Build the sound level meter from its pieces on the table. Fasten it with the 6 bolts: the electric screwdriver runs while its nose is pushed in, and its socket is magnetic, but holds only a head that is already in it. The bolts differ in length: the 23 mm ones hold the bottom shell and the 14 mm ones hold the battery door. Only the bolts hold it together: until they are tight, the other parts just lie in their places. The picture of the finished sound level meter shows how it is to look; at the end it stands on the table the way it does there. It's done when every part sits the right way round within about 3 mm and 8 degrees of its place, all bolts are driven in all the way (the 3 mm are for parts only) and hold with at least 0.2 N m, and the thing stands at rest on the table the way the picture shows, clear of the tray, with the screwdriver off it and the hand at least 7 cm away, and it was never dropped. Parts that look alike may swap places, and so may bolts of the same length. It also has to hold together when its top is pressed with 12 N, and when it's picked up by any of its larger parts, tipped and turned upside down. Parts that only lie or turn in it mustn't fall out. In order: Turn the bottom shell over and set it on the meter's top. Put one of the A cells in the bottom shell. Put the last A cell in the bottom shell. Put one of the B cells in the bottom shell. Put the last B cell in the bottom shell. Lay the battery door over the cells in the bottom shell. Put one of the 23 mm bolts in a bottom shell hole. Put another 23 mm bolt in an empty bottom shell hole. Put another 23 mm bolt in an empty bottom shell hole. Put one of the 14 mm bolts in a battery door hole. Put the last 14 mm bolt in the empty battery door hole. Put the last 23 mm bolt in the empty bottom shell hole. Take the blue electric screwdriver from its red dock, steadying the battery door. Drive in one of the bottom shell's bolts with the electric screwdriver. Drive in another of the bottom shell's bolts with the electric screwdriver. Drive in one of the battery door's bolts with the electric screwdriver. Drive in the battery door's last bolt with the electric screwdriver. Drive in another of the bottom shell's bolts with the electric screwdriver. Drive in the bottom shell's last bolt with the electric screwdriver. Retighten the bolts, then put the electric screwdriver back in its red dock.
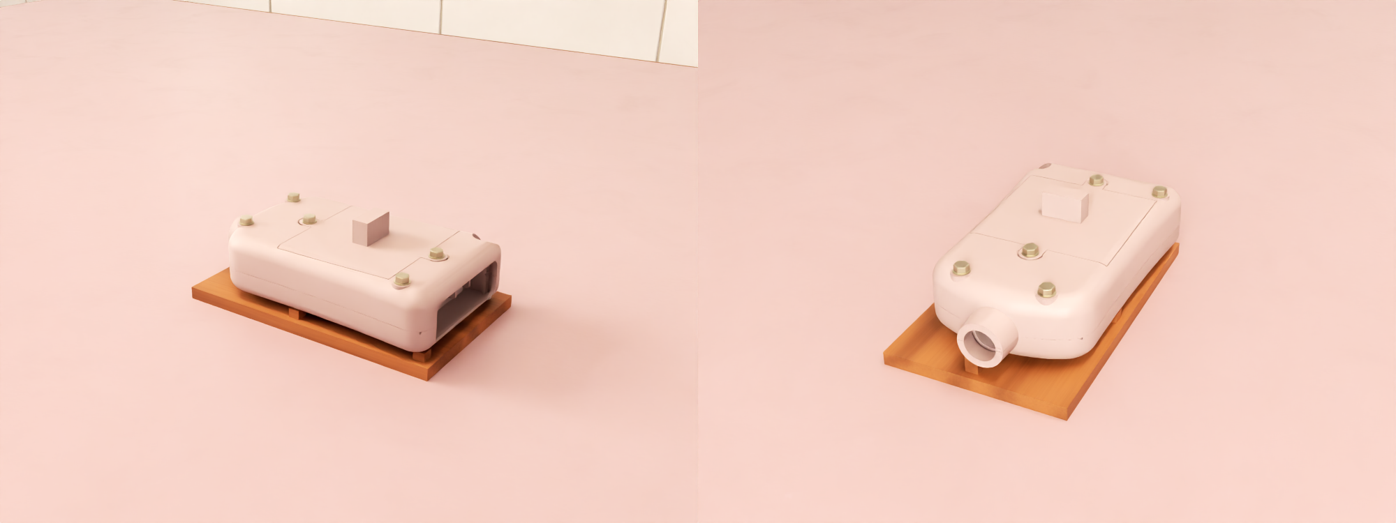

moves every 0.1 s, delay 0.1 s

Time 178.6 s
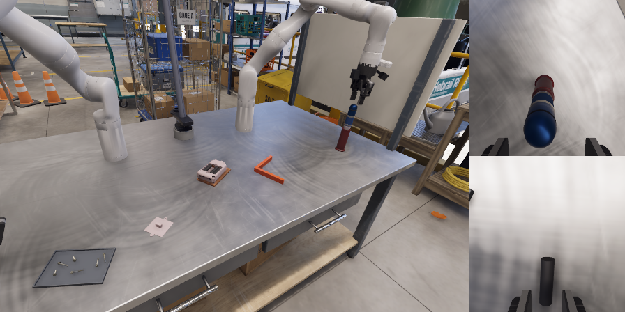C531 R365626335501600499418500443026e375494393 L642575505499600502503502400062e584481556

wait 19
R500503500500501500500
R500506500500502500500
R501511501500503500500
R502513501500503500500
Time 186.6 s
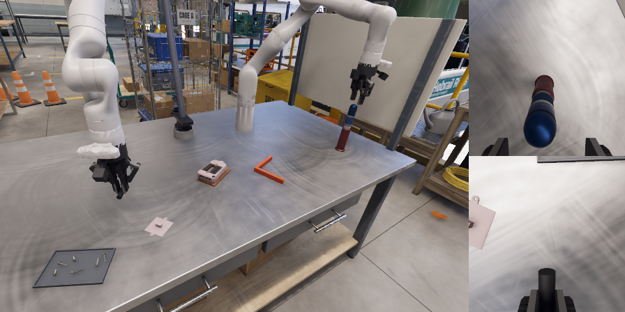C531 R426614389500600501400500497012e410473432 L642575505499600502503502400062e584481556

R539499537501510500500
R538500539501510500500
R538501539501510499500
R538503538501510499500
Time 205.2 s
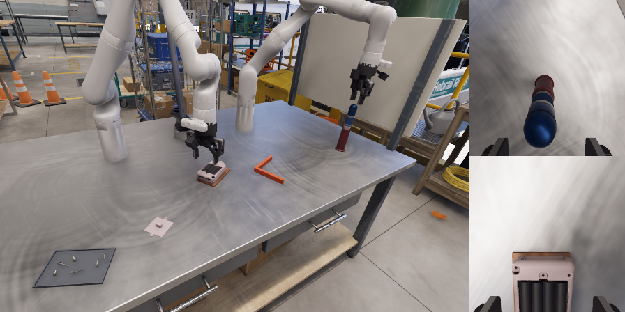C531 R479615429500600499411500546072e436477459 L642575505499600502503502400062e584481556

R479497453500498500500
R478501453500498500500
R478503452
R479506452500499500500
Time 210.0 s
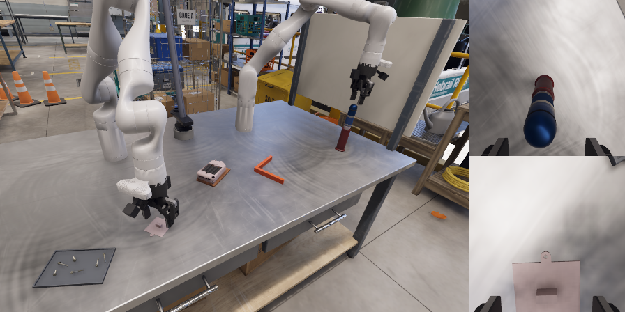C531 R453633375499600499408500540072e435491419 L642575505499600502503502400062e584481556

R500501501500498500500
R500502500500498500500
R500503499
R500504500500499500500
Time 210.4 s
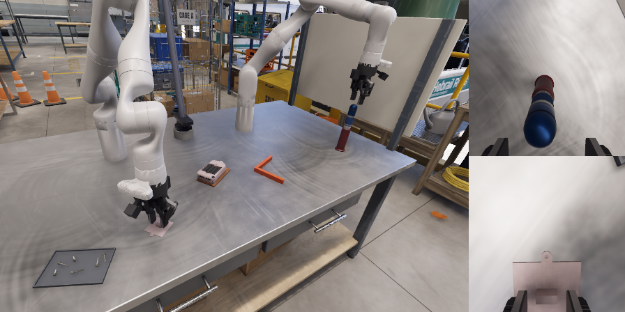C531 R453634375499600499407500537032e435491419 L642575505499600502503502400062e584481556

R500503500
R500502500
R500501500
R500500500500500500477
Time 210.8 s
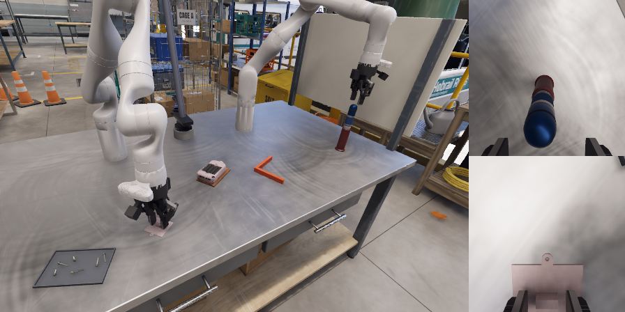C531 R453635375500600498407500537032e435492418 L642575505499600502503502400062e584481556

hold
R500500500
hold
hold
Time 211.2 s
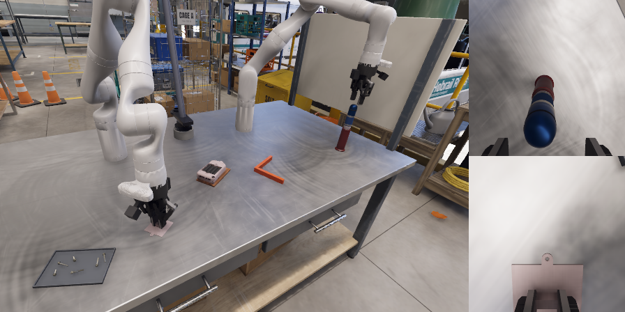C531 R453635375499600498407500537016e435492418 L642575505499600502503502400062e584481556

R500498500
R500495500
R500491500
R501488500
R501489500
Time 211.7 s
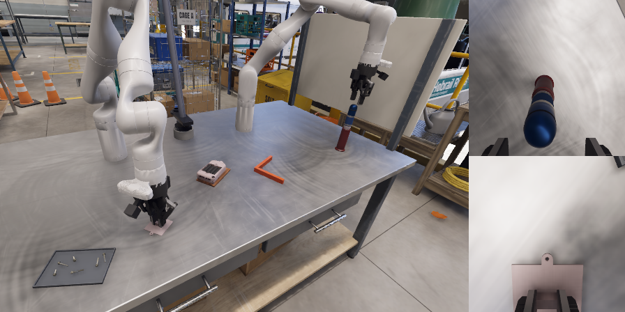C531 R453632375500600498407500537016e434490420 L642575505499600502503502400062e584481556

R501491500
hold
hold
R500500500
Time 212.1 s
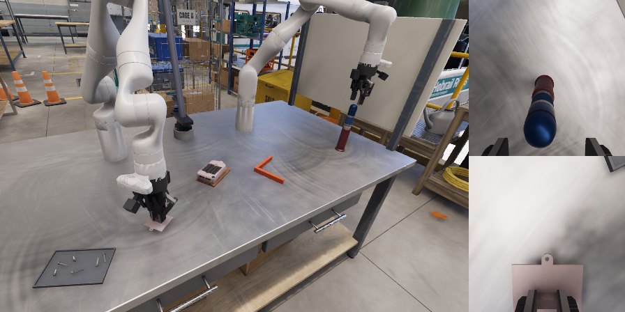C531 R453629375500600498407500537016e434489421 L642575505499600502503502400062e584481556

hold
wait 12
R500499500
R500494502
R501487504
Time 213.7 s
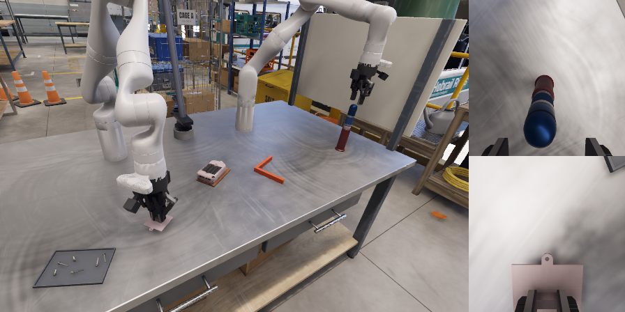C531 R453628375500600499407500537016e433488422 L642575505499600502503502400062e584481556

R505481511499501500500
R509478519499501501500
R515477531498501502500
R519480540497502502500
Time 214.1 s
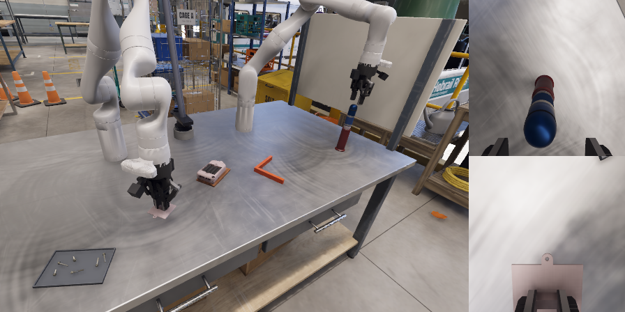C531 R457619383499600497408500538016e432482432 L642575505499600502503502400062e584481556

R523485545497502502500
R523488544497502502500
R523491544497502502500
R522493544497502501500
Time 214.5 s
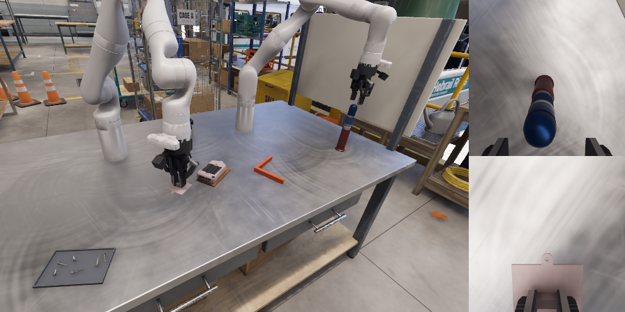C531 R467613402497600492409500541016e434478450 L642575505499600502503502400062e584481556

R523497546497502501500
R524500547497502502500
R525504548497502502500
R523507547497502502500
